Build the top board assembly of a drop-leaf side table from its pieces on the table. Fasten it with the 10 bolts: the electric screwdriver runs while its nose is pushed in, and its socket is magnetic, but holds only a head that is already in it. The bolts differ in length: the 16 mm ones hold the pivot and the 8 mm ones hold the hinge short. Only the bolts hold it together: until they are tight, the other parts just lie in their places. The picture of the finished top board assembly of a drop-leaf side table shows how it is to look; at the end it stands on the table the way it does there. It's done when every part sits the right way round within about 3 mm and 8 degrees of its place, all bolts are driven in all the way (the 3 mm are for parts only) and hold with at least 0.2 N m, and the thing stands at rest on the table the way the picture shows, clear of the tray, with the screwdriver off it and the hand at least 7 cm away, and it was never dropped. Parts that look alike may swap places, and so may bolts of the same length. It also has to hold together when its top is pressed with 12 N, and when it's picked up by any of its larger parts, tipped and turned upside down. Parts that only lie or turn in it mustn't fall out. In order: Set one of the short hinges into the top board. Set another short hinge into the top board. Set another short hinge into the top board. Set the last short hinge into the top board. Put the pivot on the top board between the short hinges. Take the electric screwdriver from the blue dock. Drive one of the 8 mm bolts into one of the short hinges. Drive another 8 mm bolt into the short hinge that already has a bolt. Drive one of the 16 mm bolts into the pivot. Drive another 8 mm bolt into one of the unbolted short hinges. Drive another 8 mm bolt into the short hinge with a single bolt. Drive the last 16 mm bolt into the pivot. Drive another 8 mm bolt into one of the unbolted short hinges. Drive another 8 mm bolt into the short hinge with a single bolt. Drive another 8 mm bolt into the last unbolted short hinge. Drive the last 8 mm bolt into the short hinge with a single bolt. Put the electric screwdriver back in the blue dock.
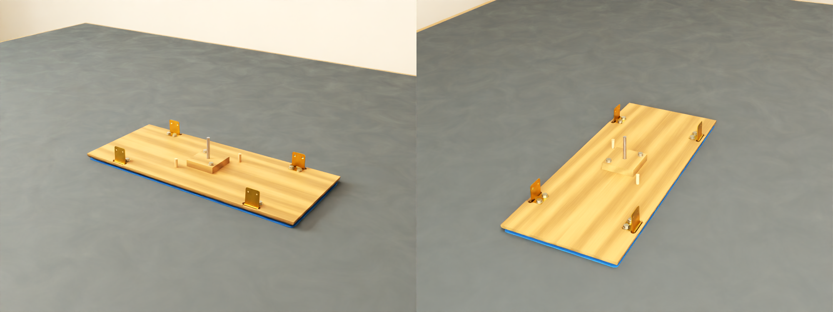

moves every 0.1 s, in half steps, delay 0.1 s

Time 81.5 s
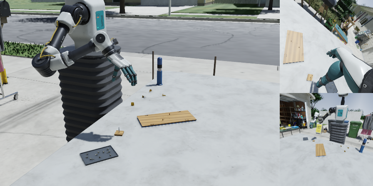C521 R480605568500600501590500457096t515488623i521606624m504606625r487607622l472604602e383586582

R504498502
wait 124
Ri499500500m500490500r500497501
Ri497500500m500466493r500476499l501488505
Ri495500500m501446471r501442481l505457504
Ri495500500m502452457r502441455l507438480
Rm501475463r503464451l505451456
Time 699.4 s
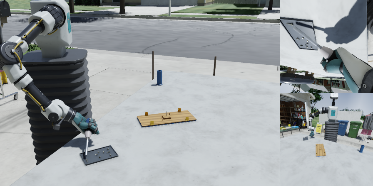C521 R453651538599495489508595531000t536563603i519536570m505534570r491531564l478530562e365562527

R513466476523520481500
R509466472523522481500
R507466472523522481500
R505466472521520483500
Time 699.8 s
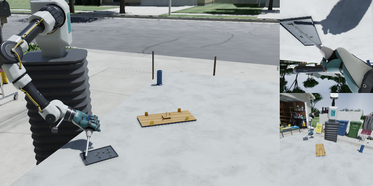C521 R454645531595484472527586544000t536563603i519536570m505534570r491531564l478530562e365561527

R505468472521520483500
R501470470523520483500
R497472470523522483500
R495472470523522481500i501509486
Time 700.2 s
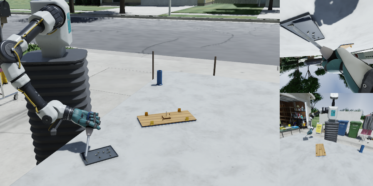C521 R454639524587478456544573552000t536563603i519536570m505534570r491531564l478530562e365560527

R493472470523520481500r499513490
R491474468523520483500
R491474468523520483500
R491476468523522481500
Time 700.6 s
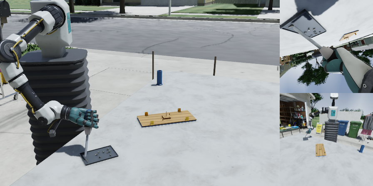C521 R452634516576476440561557555000t536563603i520536570m505534570r491531564l478530562e364560527

R489478466523522481500m500510491
R487482466523520483500
R483486465523520483500
R483488467523522483500
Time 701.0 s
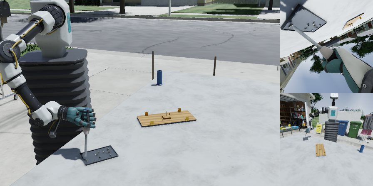C521 R448631508563478425576538552000t536563603i520536570m506534569r491531564l478530562e362560528

R483488467523522483500
R481490467523520481500
R479492469521520483500
R483494477518516487500m500511492
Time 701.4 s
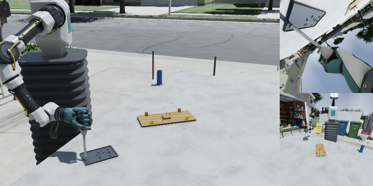C521 R443630500548483414587520545000t536563603i520536570m506534569r491531564l478530562e360562529

R487496486514512491500
R494496494
R500496500502502498500
hold
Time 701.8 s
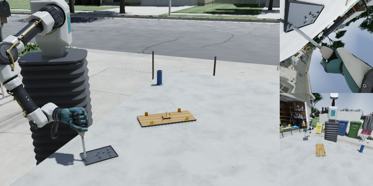C521 R441630498542486411590512541000t536563603i520536570m506534570r491531564l478530562e359562530

R502496502
hold
hold
Rr498513491
Rm499511492
hold
R502496502502500500500
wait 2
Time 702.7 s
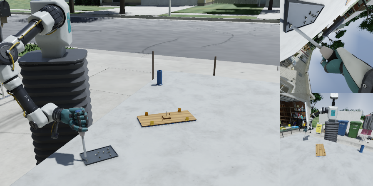C521 R441630498542486410590512541000t536563603i520536570m505534570r491531564l478530562e359562530

hold
hold
hold
Rr499512490
hold
hold
hold
hold
hold
Rm500510491
hold
hold
hold
hold
hold
Rm500511492
Ri502510486
hold
hold
hold
Ri501510486
hold
hold
Rr498513490
Rm499511492
hold
hold
Ri501510486
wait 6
Ri500510486
hold
hold
R502500502i501510486
R504504498502498500500
R504504496r499513491
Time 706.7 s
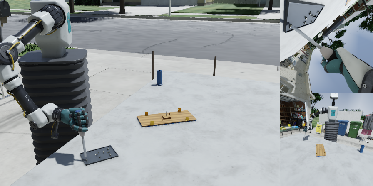C521 R441630498543486411590512541000t536563603i519536570m505534570r491531564l478530562e359563530

R504502498
R502500500
hold
R502498502m500510491
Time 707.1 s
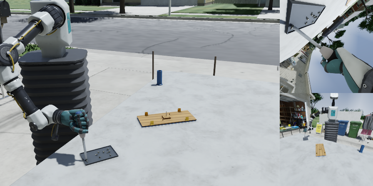C521 R442631497543486411590511542000t536563603i520536570m505534570r491531565l478530562e359564531

hold
hold
hold
Rr498512490
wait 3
Rm500511492
hold
hold
R502498504
hold
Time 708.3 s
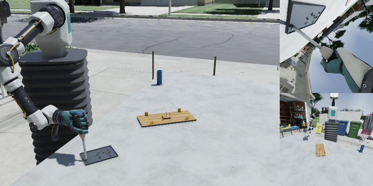C521 R442632497543487411590511542000t536563603i520536570m506534570r491531564l478530562e359565531

R502498502
R502498502
hold
R502498502
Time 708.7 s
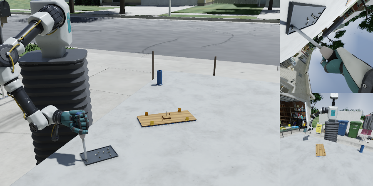C521 R442632497543487411590511542000t536563603i520536570m506534570r491531564l478530562e359565531

hold
hold
Rr499513490
hold
Ri502510486
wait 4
Ri501510486
Rm499511492
hold
hold
hold
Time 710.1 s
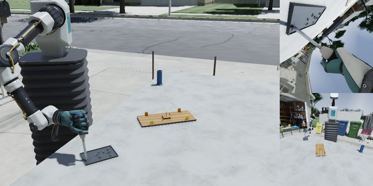C521 R442632497543487411590511542000t536563603i520536570m505534570r491531564l478530562e359565531

hold
R502496504500510500500
R500496504500524500500
R500496506502534500500
R500496506502536500500
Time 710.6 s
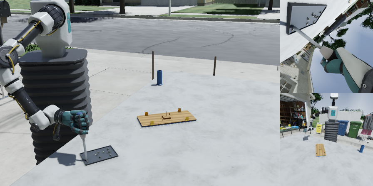C521 R441632497533487407594511532000t536563603i520536570m505534570r491531564l478530562e357570535

R500496508500536500500
R500498506500536500500i500510486
R500498506500536502500
R500496506502536502500
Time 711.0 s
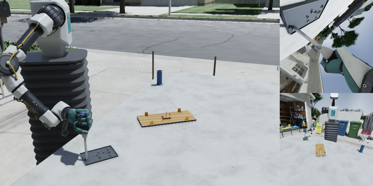C521 R440632497507487401599511506000t536563603i520536570m505534570r491531564l478530562e355580542

R498496506502536500500
R500498506500536500500
R502498506500528500500
Rm500510491
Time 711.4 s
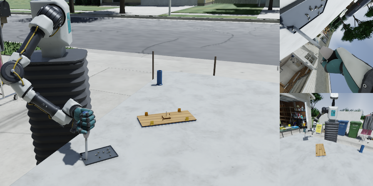C521 R438632498482487403597512480000t536563603i519536570m505534570r491531564l478530562e359590550

Rr498513491
R500498502
Ri501510487
hold
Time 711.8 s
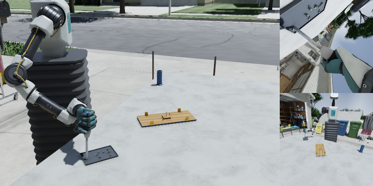C521 R438632498479487403597512478000t536563603i520536570m505534569r491531565l478530562e359591550

hold
hold
hold
Rm500511492
hold
Rr499512490
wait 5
Ri502510486
hold
hold
hold
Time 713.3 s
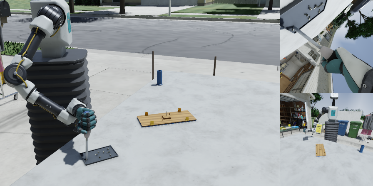C521 R438632498479487403597512478000t536563603i520536570m505534569r491531564l478530562e359591550

Ri501510486
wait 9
Rm499510491r498512490
hold
Ri500510486
hold
R502494502
R502490504
R502488504i501510486
R504486504m500511492
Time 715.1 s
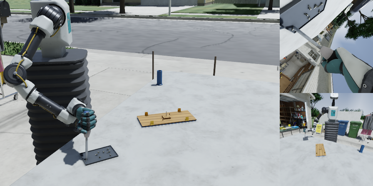C521 R438632498479487403597512478000t536563603i519536570m505534569r491531564l478530562e359590550

R510486506498494504500
R516490513496488510500
R521494517491482516500r499513491
R527496519489476520500
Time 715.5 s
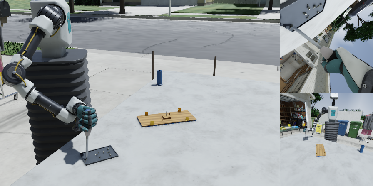C521 R441630500488482402597517484000t536563603i520536570m505534570r491531564l478530562e358589549

R529498523487474522500
R527500525487474522500
R527502527487474522500
R527504525489474522500
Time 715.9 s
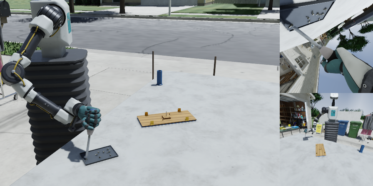C521 R447630505509472404595532500000t536563603i520536570m505534570r491531565l478530562e357588548

R527506525489474522500
R525506527489474522500
R521508529487474522500
R519508531487474522500
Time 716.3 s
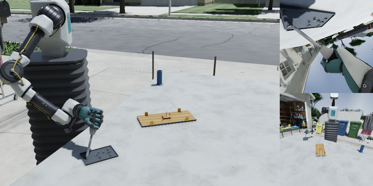C521 R453632511532467411587547514000t536563603i520536570m505534570r491531565l478530562e357586546

R517512531489474522500r498512490
R517514533489474524500
R515514533489474524500
R511514532487474522500
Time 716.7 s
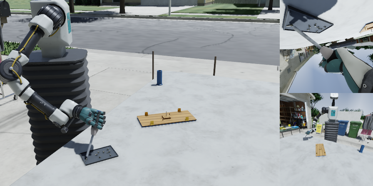C521 R457636518553466422575561524000t536563603i520536570m505534570r491531564l478530562e356583544

R509516532487474522500
R509516530487474524500
R507516530489474524500i502510486
R503518530489474524500
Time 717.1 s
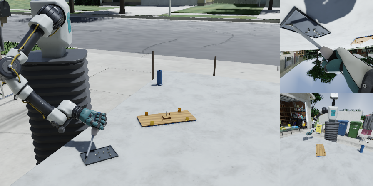C521 R459640524571469437560574530000t536563603i520536570m505534570r491531564l478530562e356580541

R501520530487474522500
R501520530487474522500
R497522528487474524500
R495520528487474524500i501510486
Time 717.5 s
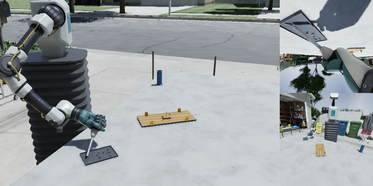C521 R459645531585475454541585532000t536563603i520536570m505534570r491531564l478530562e357576538

R493520526489474524500
R491520526489474524500
R489522524487474524500
R487520522487474524500
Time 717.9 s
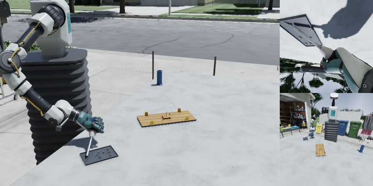C521 R457651537595487473521593530000t536563603i520536570m505534570r491531564l478530562e359572535

R485520521487474524500
R485518521487474524500r499513490
R487514518489480520500
R492508512494486514500
